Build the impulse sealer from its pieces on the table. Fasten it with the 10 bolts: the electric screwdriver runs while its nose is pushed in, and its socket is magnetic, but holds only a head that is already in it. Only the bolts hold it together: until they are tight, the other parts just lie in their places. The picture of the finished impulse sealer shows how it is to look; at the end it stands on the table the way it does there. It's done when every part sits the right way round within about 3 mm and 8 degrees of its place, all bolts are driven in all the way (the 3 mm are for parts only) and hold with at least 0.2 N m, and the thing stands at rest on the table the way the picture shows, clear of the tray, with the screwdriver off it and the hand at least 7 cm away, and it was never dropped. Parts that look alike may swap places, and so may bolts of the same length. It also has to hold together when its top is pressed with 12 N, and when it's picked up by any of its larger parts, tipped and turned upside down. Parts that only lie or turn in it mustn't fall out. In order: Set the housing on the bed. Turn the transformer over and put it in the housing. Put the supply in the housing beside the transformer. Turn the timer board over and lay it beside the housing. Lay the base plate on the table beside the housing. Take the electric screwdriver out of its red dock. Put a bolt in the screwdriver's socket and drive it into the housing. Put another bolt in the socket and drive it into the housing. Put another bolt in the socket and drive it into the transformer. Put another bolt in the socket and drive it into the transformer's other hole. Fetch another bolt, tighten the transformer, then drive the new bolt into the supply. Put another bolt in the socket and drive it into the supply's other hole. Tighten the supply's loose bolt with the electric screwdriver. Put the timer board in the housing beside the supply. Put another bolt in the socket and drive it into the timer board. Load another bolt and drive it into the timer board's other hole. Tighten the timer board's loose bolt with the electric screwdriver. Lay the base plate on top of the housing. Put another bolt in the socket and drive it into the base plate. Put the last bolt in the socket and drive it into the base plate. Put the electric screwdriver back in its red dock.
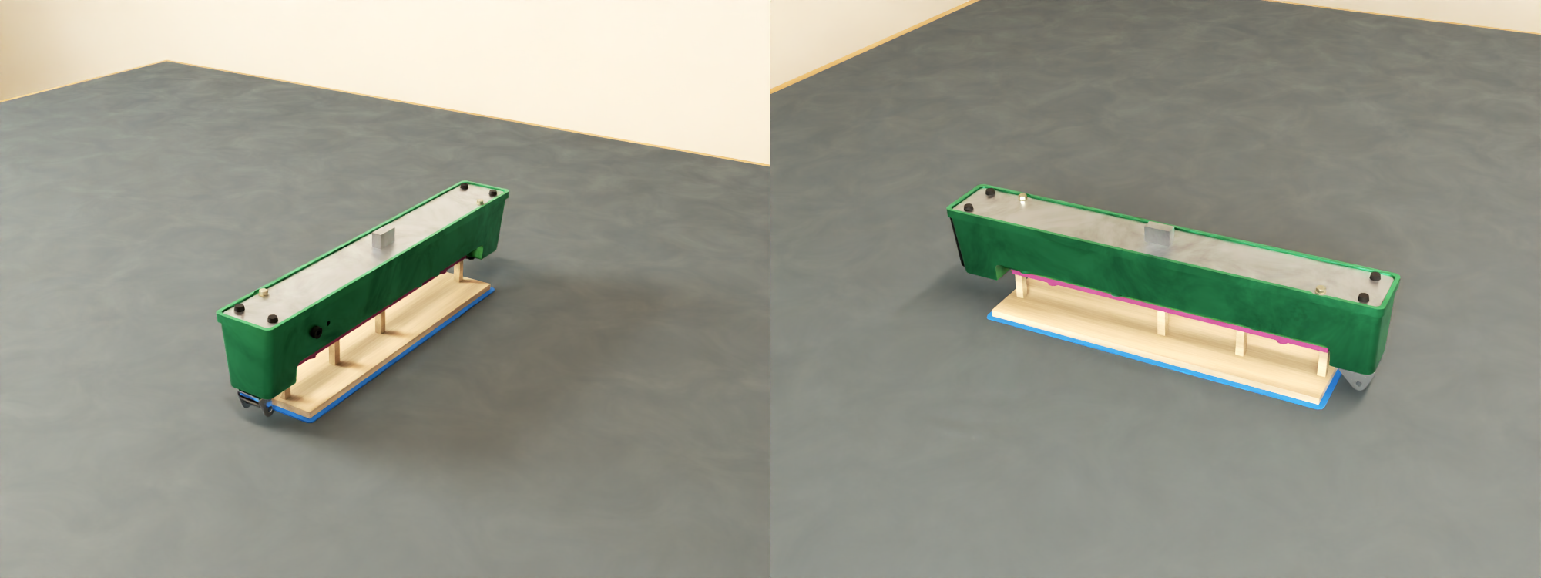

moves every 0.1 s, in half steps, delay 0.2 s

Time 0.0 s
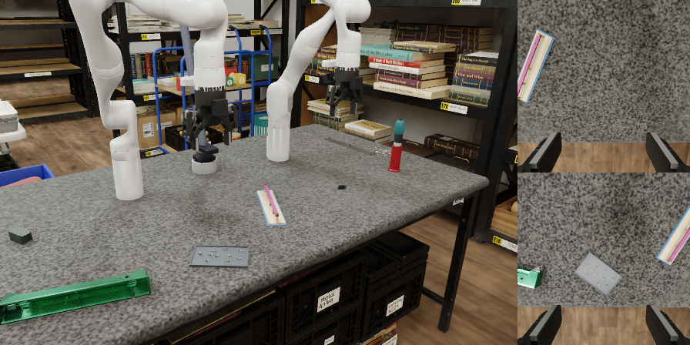C522 R472593506500600500581500559085e399503534 L570593590500600500581500559086e568499667

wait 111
R495504496500504500500
R487508488500510500497
R473516476500520500500
R460524466500528500494
R446532457501538498500
R439538447499546497497
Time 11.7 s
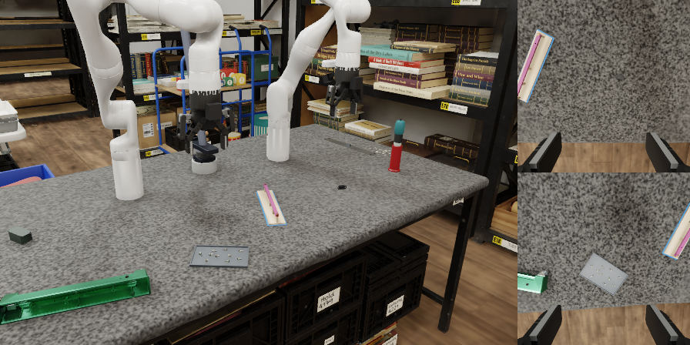C522 R468595503500600500587500550080e397503534 L570593590500600500581500559086e568499667

R433540442500550500500
R432540440500552500497
R430542439501552498500
R431540442499550497497
R431540442498550499500
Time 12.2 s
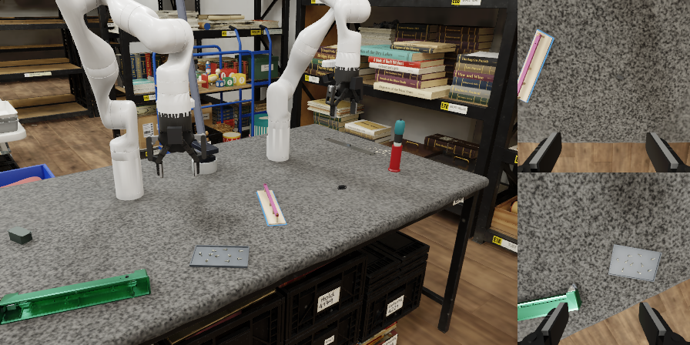C522 R451605488500600500600500508074e391503533 L570593590500600500581500559086e568499667

R431540442498550499496
R431544442500550500500
R431542442498552499497
R433542442498552499500
R429540441498550499497
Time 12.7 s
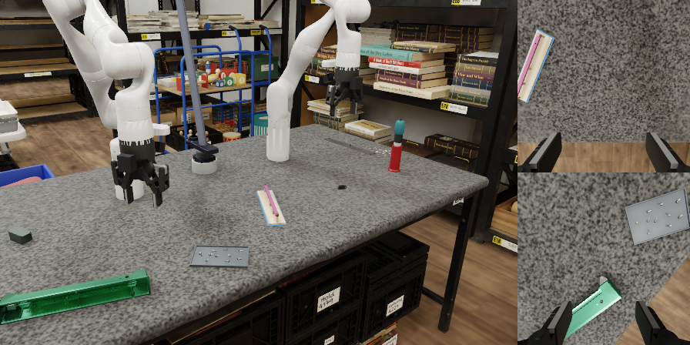C522 R433617473501600499593499462064e385506528 L570593590500600500581500559086e568499667

R432540440498550499500
R430540439498550499496
R432540440500550500500
R433540442500550500500
R441538448498546499500
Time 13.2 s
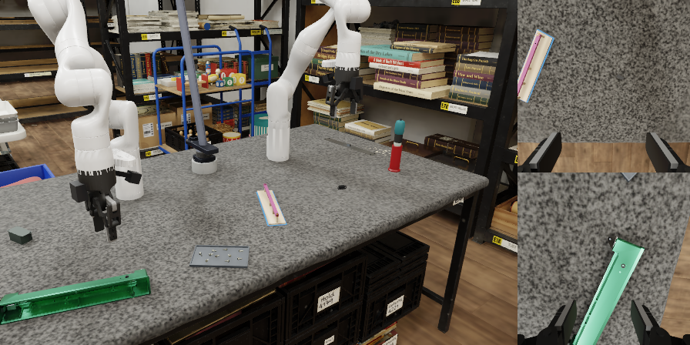C522 R414628457501600498565498424059e381512521 L570593590500600500581500559086e568499667

R449532456498538499500
R466522467498526499500
R478514480498518499503
R491508490500508500503
R495502496500502500497
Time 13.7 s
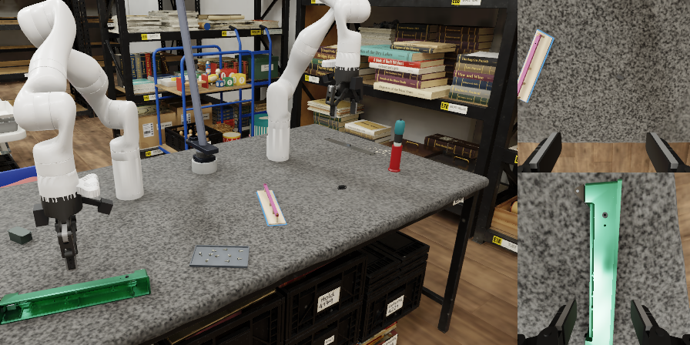C522 R401636445501600498535498406059e378520513 L570593590500600500581500559086e568499667

hold
hold
R500498500
hold
hold
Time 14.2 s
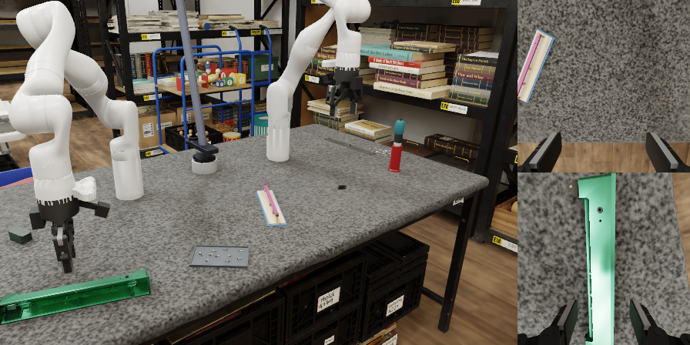C522 R400637444501600498533498406056e378521512 L570593590500600500581500559086e568499667

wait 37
R500508500
R500522500
R501536503
R502544501
R502544501
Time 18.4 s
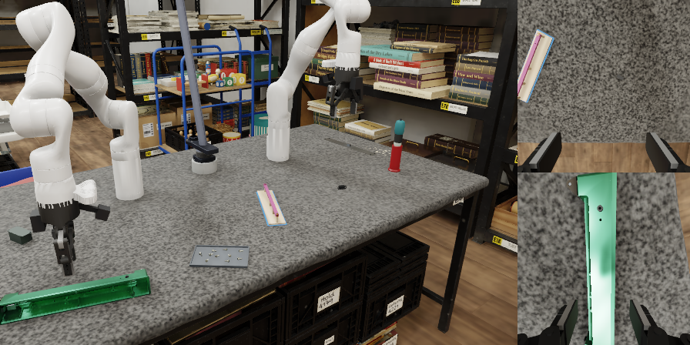C522 R400639444501600498533498406056e378521511 L570593590500600500581500559086e568499667

R500542500
R500536500
R500528500
R501520498
R500514500
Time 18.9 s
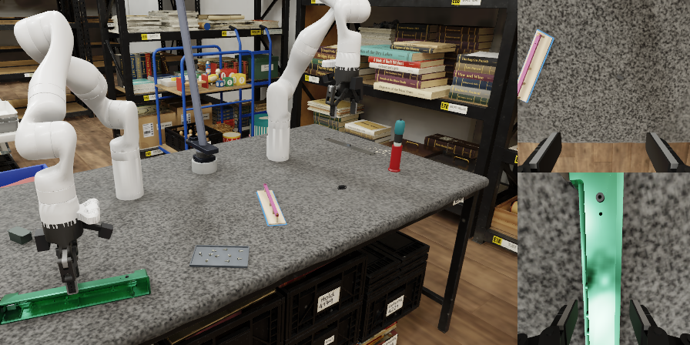C522 R400650444501600498533498406056e378526507 L570593590500600500581500559086e568499667

R500508500
hold
R500500500
R500500500500498500460
R500500500500498500460
R500500500500500500460
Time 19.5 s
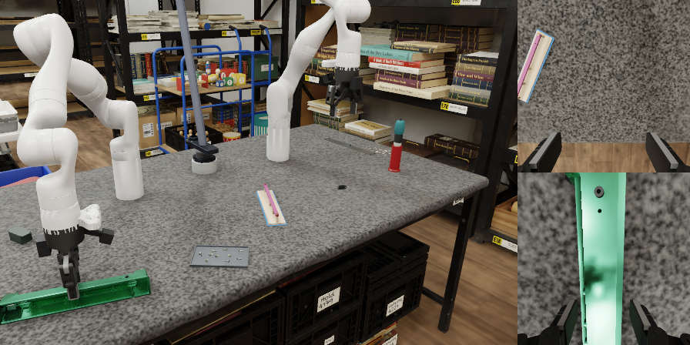C522 R400653444501600498533498406056e378528506 L570593590500600500581500559086e568499667

R500500500500502500462
hold
hold
R500500500500500500500
hold
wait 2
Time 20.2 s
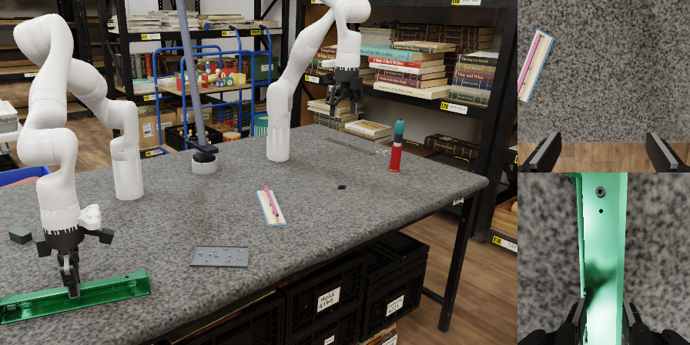C522 R400653444501600498534498406036e378528506 L570593590500600500581500559086e568499667

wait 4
R500496500
R500486500
R502470501
R503450499
R513444512502494496500
R530448527501486492500
R548458546501476487500
R563466562503470482500
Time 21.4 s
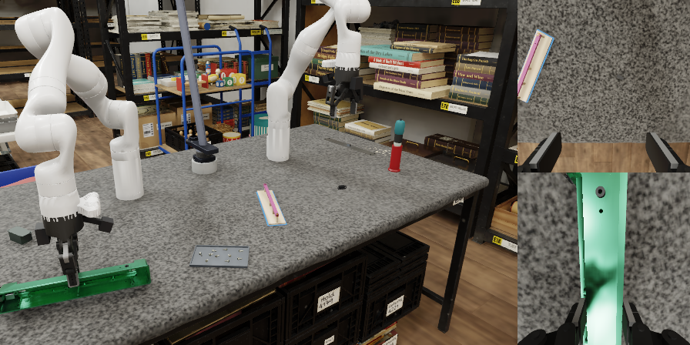C522 R401644445502600498535498406036e377523510 L570593590500600500581500559086e568499667

R569470569502468479500
R573472571503466477500
R574472573503466477500
R574472573503466477500
R575472571503466477500
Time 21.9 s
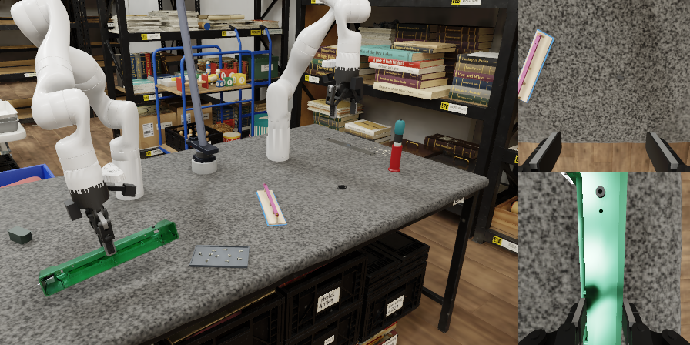C522 R418635461518598502558491419036e372516518 L570593590500600500581500559086e568499667

R573472571505464478500
R572472572505466478500
R574472573505466478500
R574472573503466477500
R573472571503466477500
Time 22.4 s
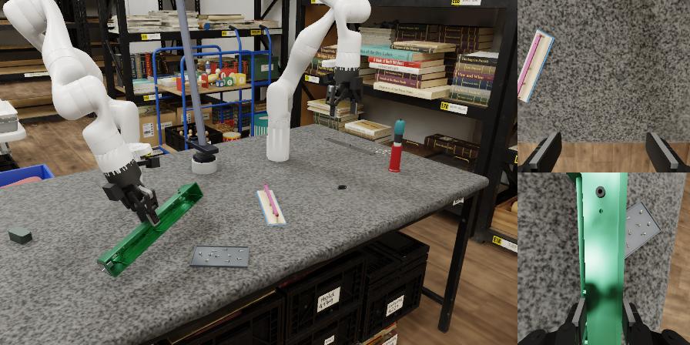C522 R437628480534593512578479441036e366514522 L570593590500600500581500559086e568499667

R572474572503466477500
R574474573505464478500
R573474575505464478500
R572472572503466477500
R569474574503466477500
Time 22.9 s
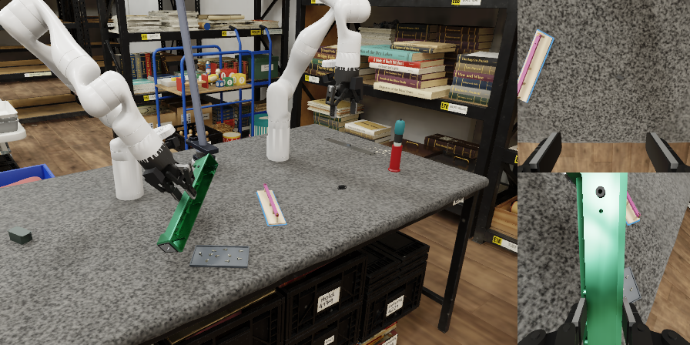C522 R457621500546585528587463468036e363518519 L570593590500600500581500559086e568499667

R569472574503466477500
R569472574503466477500 L494498500498498499500
R572472572502466479500 L484498498496496500500
R572472572504466480500 L465494495491490501495
R572470572505466478500 L445492491484482502500
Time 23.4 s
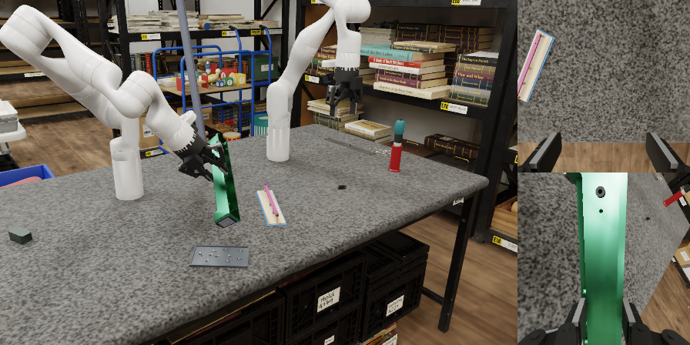C522 R475614519550574545584446495036e367526510 L570593590500600500580500560086e568499667

R569472574503466477500 L424488486480476502490
R569472574503466477500 L410488483475470503500
R569472574503466477500 L400484481472468504495
R571472570503466477500 L395482481471468503500
R570470572502466479500 L398482480470468505495
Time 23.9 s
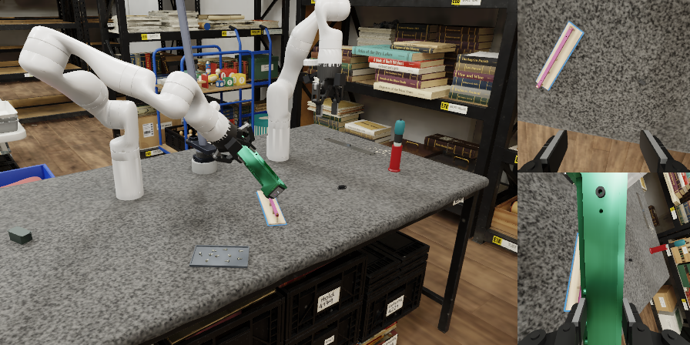C522 R494607539546563562570431519036e382537499 L554591587500599485568511572076e554493675

R570470572502466479500 L398484480470468505500
R565474568502468479500 L405486483472468504497
R558478560503472482500 L411486485477474504500
R546482547502480486500 L430490487481480503500e428502529
R530488532502486490500 L454494490486488503500
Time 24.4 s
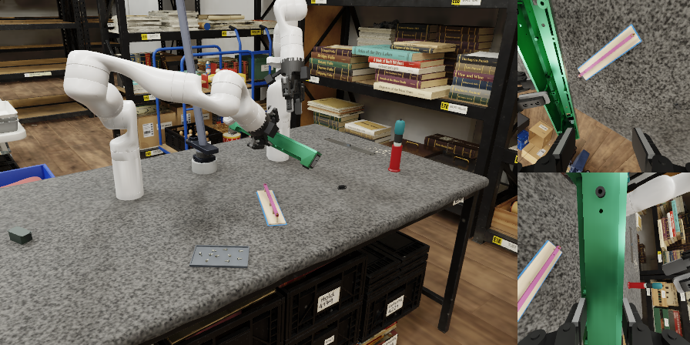C522 R513600558535554576546419536036e407549494 L527587582506592462544532584063e525487687

R516494515502494494500 L474498494493494501500
L491498496
R502496501 L499498497497500501503
L501500498497500501503
L498500499500500500503
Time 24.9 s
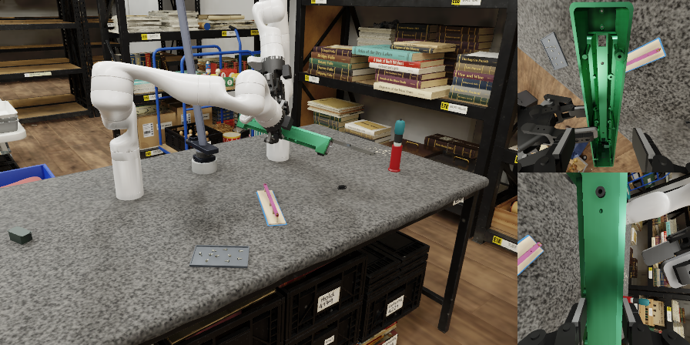C522 R520597565530550581535415540036e418553494 L516585580509588454534541585062e513488691

L500500500500500500494
R500500500500498500500
hold
hold
hold
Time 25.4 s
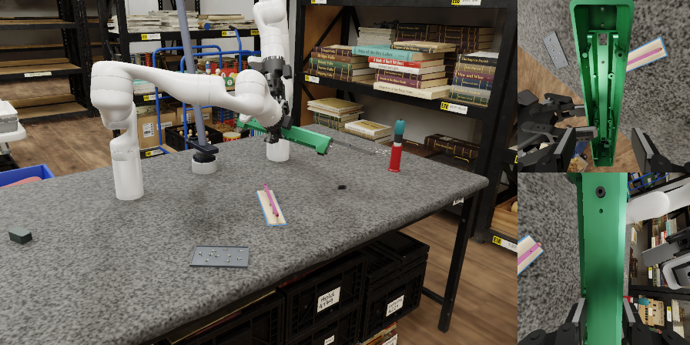C522 R520597565530550581535415540036e418553494 L516585580509588453534542584060e513488692

hold
hold
hold
hold
hold
R500498500
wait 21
L501504498
L502510494e536496485
L505514493
L504516491499498502500e581498470
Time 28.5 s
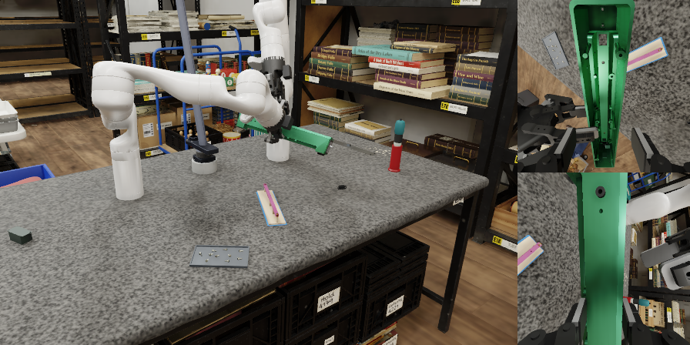C522 R520597565530551581535415540036e418553494 L516586580509588453534542584060e513488691

L503524486e591500457
L504534480
L501536481e548506451
L500530483
L501520487
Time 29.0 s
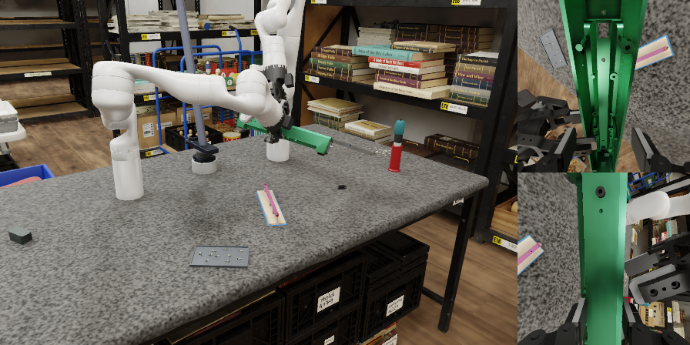C522 R520597565530551581535415540036e418553494 L518592576509588453533542585060e533488682

L502514494
hold
hold
hold
L501500498
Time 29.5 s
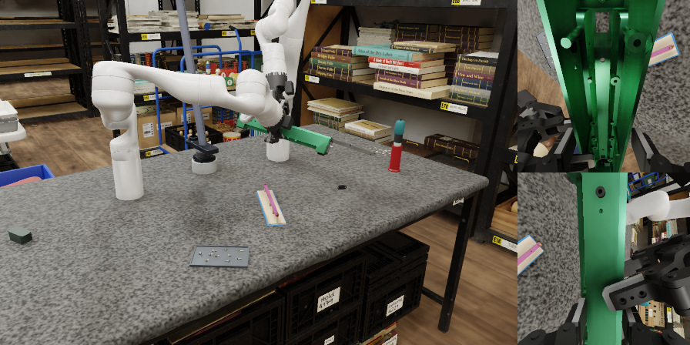C522 R520597565530551581535415540036e418553494 L518596574509588453533542585060e538489675

L501500498500500500460
L500500500500500500460
L500500500500500500460
L500500500500500500490
L500500500500500500490
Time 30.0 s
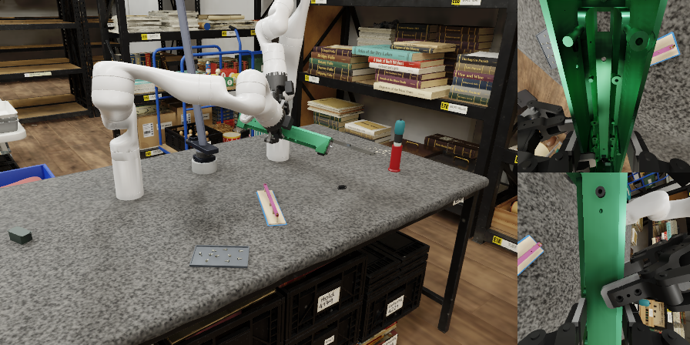C522 R520597565530551581535415540036e418553494 L518596574509588453533542584045e538489675

L500500500500500500490
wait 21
R500500500501500498504
hold
R499498497500500500520
R497494492
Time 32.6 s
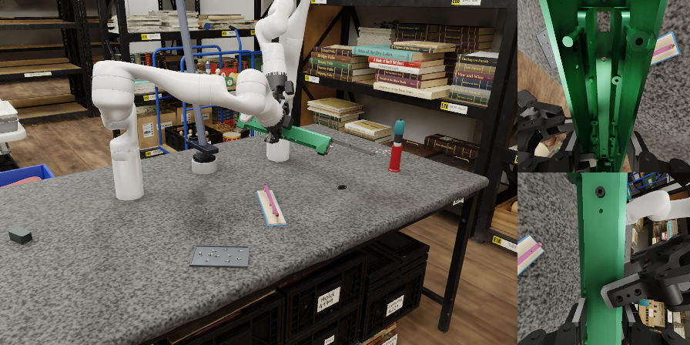C522 R520597565530551581535415540036e418553494 L518596574509588453533542584045e538489675

R493490480
R482476458
R472464441496500500500
R462466435487500505500 L501500498500496500500
R453474440477500510500 L503504499502490501500
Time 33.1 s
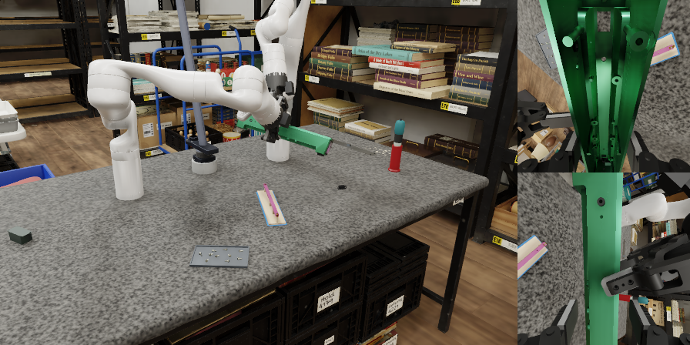C522 R517593559530551581535416541056e416552494 L518597574509588453533542585045e538489675

R442484442464500514500 L505512498506482500500
R432488444457500515500 L508516497506474500500
R429490447456498519500 L509520495508468501500
R429492447456498519500 L509520493507466503500
R438492455459500516500 L511524494509464504500
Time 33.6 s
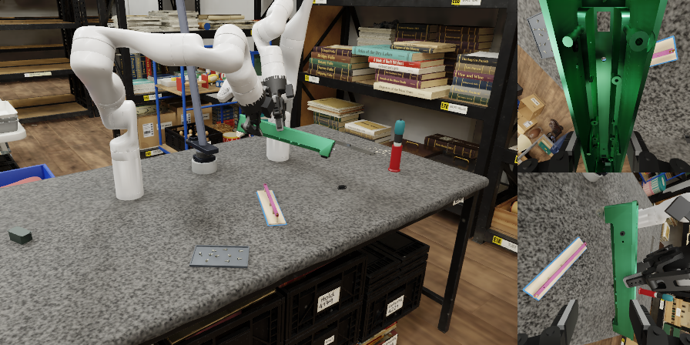C522 R503587543524574563543433561056e406535501 L519600573515590459518539590045e540490669

R450494463467500512500 L510524496510464502500
R465496475477500510500 L510524496510464502500
R479498483486500507500 L510524496508464501500
L510522496508464501500
L510522496510464502500
